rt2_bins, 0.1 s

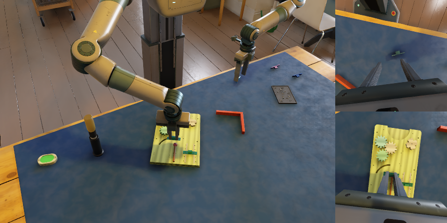R 531 -284 833, -17 13 -98, 58 82 1, 17. L 312 257 824, 0 -1 -100, -34 94 -1, 69. Base. Camera 1210 -671 1736, -64 34 -69, 47 88 0

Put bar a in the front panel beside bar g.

0 137 137 125 128 128 130 255 124 131 123 128 128 130 118 128 128 128
